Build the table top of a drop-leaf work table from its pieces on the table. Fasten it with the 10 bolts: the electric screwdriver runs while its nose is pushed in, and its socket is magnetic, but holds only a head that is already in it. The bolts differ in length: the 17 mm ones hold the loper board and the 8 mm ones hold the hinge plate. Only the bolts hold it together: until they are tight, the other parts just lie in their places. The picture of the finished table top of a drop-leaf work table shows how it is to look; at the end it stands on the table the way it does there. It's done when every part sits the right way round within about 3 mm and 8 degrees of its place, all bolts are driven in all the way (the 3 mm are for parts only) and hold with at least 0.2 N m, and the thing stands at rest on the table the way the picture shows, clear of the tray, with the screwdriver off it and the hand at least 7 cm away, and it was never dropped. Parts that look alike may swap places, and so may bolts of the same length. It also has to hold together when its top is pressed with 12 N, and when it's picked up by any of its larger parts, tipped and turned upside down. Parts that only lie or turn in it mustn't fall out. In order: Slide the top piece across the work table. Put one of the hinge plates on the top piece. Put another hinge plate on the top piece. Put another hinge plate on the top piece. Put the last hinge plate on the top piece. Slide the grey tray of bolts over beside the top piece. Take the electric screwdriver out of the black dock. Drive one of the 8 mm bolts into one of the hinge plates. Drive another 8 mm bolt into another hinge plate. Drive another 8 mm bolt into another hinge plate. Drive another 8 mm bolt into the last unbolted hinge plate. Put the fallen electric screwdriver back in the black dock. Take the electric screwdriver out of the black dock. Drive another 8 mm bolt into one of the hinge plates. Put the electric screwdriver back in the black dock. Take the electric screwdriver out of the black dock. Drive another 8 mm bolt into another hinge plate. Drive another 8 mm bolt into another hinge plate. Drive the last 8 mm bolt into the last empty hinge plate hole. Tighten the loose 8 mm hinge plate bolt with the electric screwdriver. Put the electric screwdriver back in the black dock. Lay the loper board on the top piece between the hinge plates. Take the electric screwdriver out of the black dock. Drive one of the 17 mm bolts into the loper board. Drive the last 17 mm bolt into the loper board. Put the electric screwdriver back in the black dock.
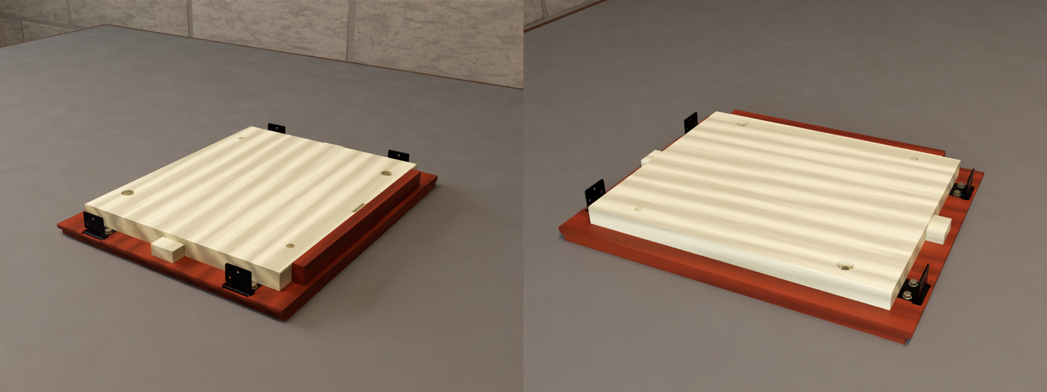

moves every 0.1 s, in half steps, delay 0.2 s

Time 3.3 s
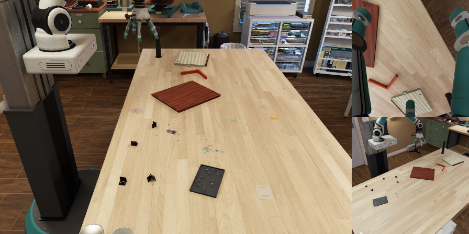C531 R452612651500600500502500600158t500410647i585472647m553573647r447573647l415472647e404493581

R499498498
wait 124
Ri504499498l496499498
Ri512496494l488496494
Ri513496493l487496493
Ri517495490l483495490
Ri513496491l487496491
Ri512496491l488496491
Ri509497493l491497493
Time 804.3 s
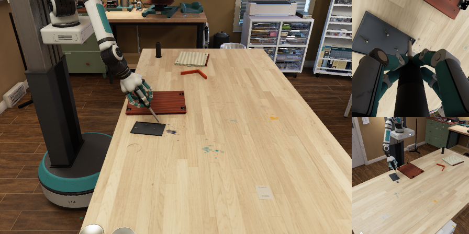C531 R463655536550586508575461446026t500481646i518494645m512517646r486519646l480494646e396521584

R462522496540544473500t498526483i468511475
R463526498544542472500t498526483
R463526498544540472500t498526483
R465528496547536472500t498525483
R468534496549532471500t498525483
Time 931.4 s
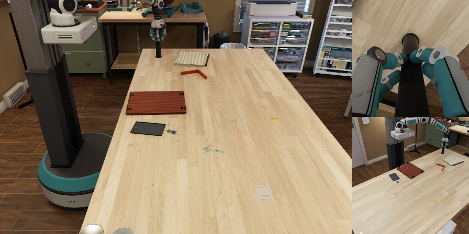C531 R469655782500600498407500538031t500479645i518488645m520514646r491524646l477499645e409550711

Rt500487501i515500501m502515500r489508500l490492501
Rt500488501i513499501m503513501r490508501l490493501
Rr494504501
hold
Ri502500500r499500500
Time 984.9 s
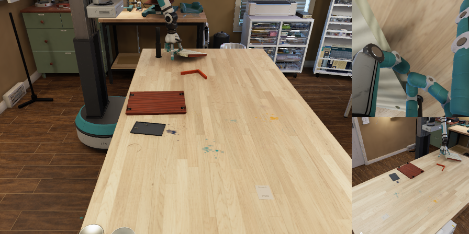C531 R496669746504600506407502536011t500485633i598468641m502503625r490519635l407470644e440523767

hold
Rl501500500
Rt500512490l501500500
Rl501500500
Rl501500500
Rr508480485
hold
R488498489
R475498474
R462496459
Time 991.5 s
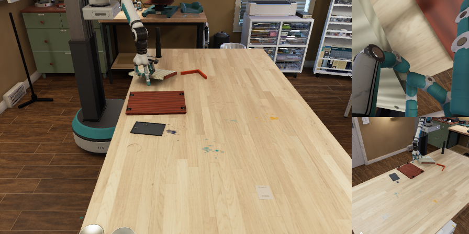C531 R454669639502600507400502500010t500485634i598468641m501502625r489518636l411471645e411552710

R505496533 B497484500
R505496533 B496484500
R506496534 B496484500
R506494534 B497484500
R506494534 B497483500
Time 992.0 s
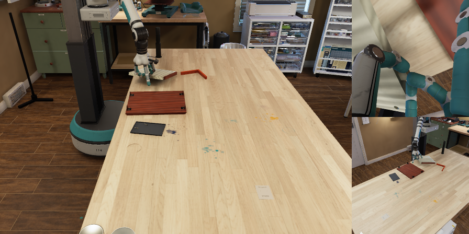C531 R454669639502600507400502500010t500484634i598468641m501502625r489518636l411471645e410545705

R506496534 B497483500
R506496534 B496483500
R506496534 B496483500
R506494534 B497483500
R506496534t501513489 B497484500
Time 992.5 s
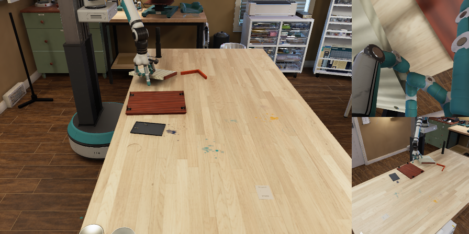C531 R454669639502600507400502499010t500484634i598468641m501502625r489518636l411471645e410539699

R508496533 B497484500
R505496533 B497484500
R505496533 B497484500
R505494533 B496485500
R505494530 B496485500
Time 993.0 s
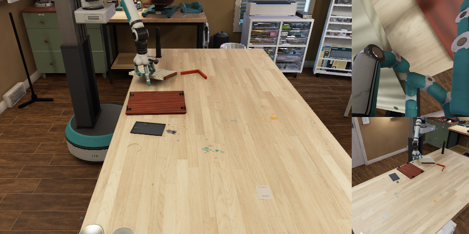C531 R454669639502600507400502499010t500484635i598468641m501502625r489518636l411471645e410535694

R504496529 B497486500
R505496527 B498486500
R505496527 B498487500
R505496527 B497487500
R502496527 B497488500
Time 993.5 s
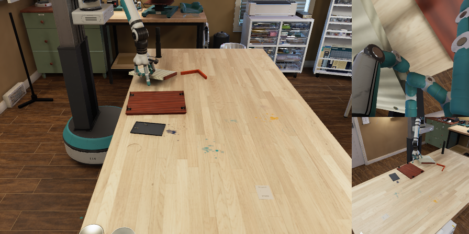C531 R454669639502600507400502499010t500484635i598468641m501502625r489518636l411471645e410531689

R503494524 B498489500
R503494521 B498490500
R503496519 B498491500
R502498517 B498492500
R500496516 B498492500
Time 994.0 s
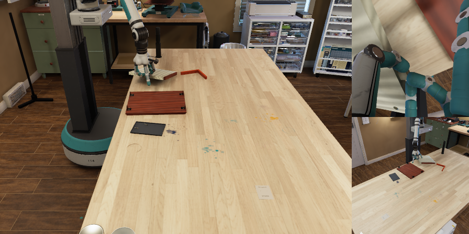C531 R454669639502600507400502499010t500484635i598468641m501502625r489518636l411471645e410529685

R502494514 B499493500
R502496511t500514488r508479483 B499494500
R501496510 B499496500
R499496508 B499497500
R499494508 B500497500
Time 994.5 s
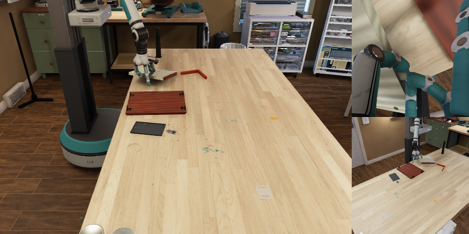C531 R454669639502600507400502500010t500484635i598468641m501502625r489518636l411471645e410528683

hold
hold
R498496504
R498496507 B500499500
R499496508
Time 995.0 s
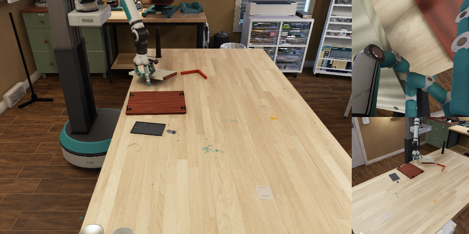C531 R454669639502600507400502499010t500484635i598468641m501502625r489518636l411471645e410527682

R498496507 B500498500
R499496508 B500497500
R498498510 B500496500
R499498511 B500495500
R498496513 B500495500
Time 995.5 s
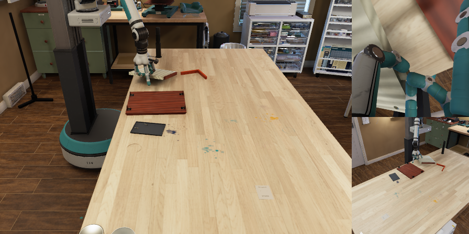C531 R454669639502600507400502499010t500484634i598468641m501502625r489518636l411471645e410526682

R499496514 B500494500
R499496514 B500493500
R499496517 B500493500
R499496517 B500493500
R499496520 B500492500
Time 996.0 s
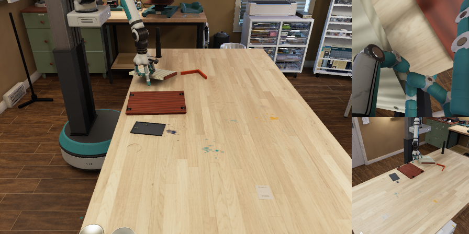C531 R454669639502600507400502499010t500484635i598468641m501502625r489518636l411471645e410525680

R500496521 B500491500
R500496521 B500490500
R498496523 B500490500
R498496523 B500490500
R500496524 B500489500
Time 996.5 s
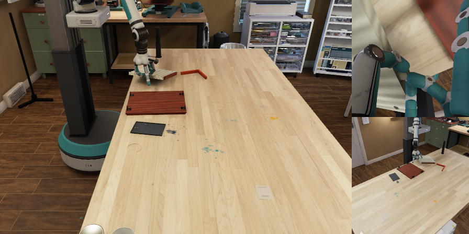C531 R454669639502600507400502499010t500484634i598468641m501502625r489518636l411471645e411524678

R500496527 B500488500
R500496527 B500488501
R500496527 B500488500
R499498530 B500487500
R499498530 B500486500
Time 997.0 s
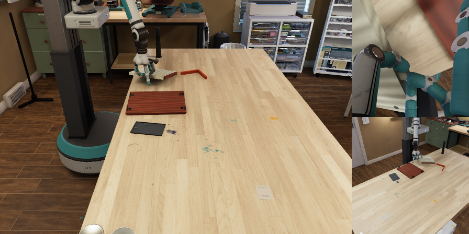C531 R454669639502600507400502499010t500484634i598468641m501502625r489518636l411471645e412521674

R499496530 B500486500
R498496528 B500486500
R499496530 B500485500
R501496531 B500485500
R498496531 B500485500
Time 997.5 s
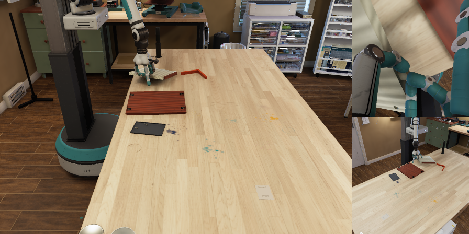C531 R454669640502600507400502499010t500484634i598468641m501502625r489518636l411471645e413519670

R499496533 B500484500
R499496533 B500484500
R499496533 B500484500
R499496535 B500484500
R499496535 B500483500
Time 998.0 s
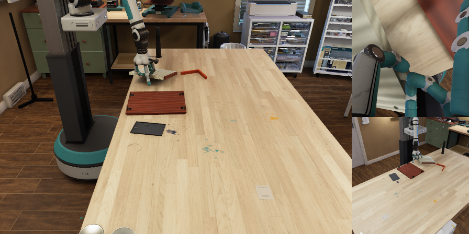C531 R454669640502600507400502499010t500484635i598468641m501502625r489518636l411471645e414517666

R499498535 B500483500
R499496535 B500483500
R499496535 B500483500
R500496537 B500482500
R500498537 B500482500
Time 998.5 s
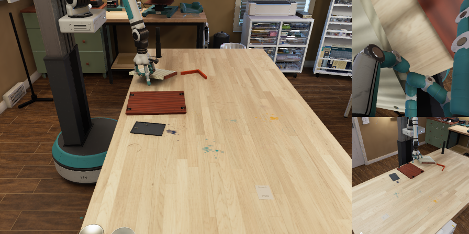C531 R454669640502600507400502499010t500484634i598468641m501502625r489518636l411471645e415515661

R499498535 B500483500
R499496535 B500483500
R499496538 B500482500
R499496538 B500482500
R501496534 B500483500
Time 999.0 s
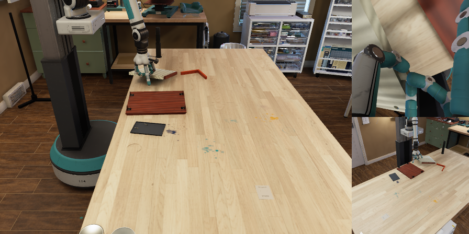C531 R454669640502600506400502500010t500484634i598468641m501502625r489518636l411471645e416513657

R501496534 B500483500
R499498535 B500482500
R499498535r507479483 B500482500
R499498535 B500483500
R499496535 B500483500
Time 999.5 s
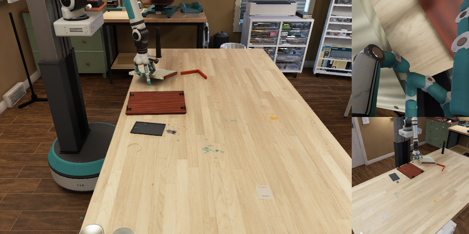C531 R454669640502600506400502499010t500484634i598468641m501502625r489518636l411471645e418512652

R501496534 B500483500
R499496533 B500484500
R499496533 B500484500
R499496533 B500484500
R499498533 B500484500
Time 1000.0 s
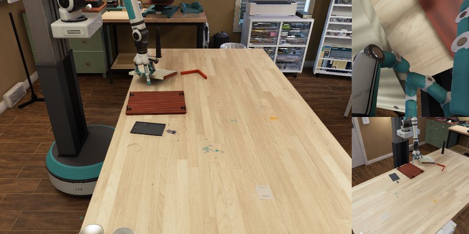C531 R454669640502600507400502499010t500484634i598468641m501502625r489518636l411471645e419511649

R499498530 B500485500
R499496530 B500485501
R499496530 B500485500
R499498530 B500486500
R500498527 B500487500
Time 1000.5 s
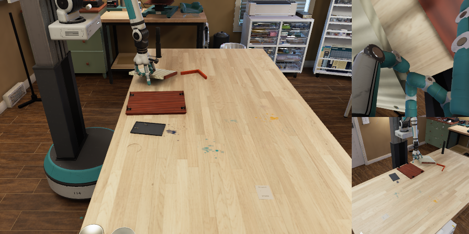C531 R454669640502600506400502499010t500484634i598468641m501502625r489518636l411471645e420510645

R498496528 B500487500
R500496527 B500487500
R498498525 B500487500
R500498524 B500488500
R498496523 B500488500
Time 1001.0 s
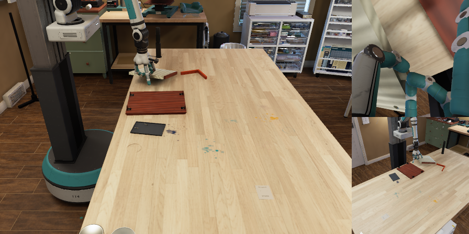C531 R454669640502600506400502499010t500484634i598468641m501502625r489518636l411471645e420510643

R498496523 B500489500
R499498520 B500490500
R500498518 B500490500
R500496518 B500490500
R499496517 B500491500
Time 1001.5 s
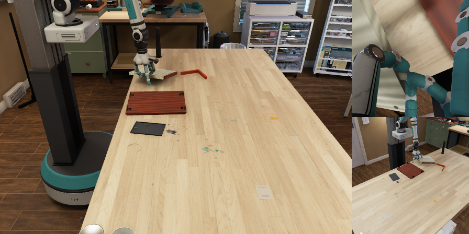C531 R454669640502600506400502499010t500484634i598468641m501502625r489518636l411471645e421510641

R498496515 B500492500
R499496514 B500493500
R499496511 B500493500
R499496511 B500494500
R498496510 B500494500
